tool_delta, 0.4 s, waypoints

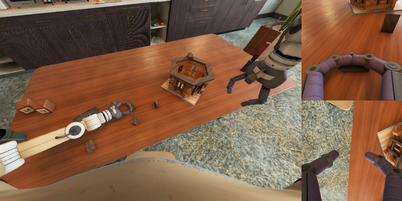R 339 314 236, 0 100 0, -39 0 92, 49, tips 0 -33 146, 0 32 146. L -130 548 347, 67 35 65, 70 -1 -72, 0, tips 0 7 129, 0 -6 130. Base. Head 0 55. Camera 576, 0 82 57, 100 0 0

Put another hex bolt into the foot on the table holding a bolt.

R500500500500500500501t500500500i500500500 L498501499500520501500t500499500i500501500 E500500
